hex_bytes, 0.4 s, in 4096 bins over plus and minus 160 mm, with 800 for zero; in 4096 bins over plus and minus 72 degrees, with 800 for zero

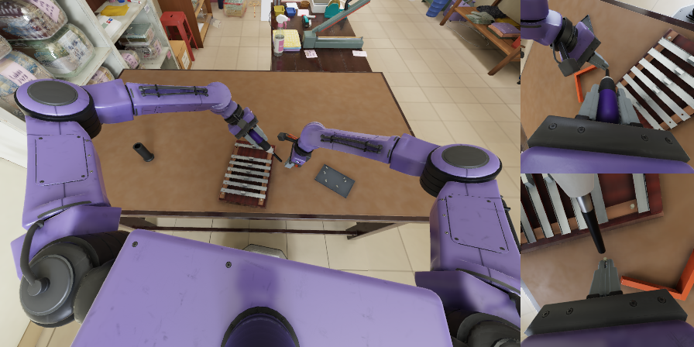R 123 650 399, -25 97 6, 24 0 97, 2. L 0 526 429, 62 78 -14, -76 53 -38, 31. Base. Camera 695, 0 88 48, 100 0 0

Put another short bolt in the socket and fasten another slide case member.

8788067C0800800800FFF800800800800800800C70800800800
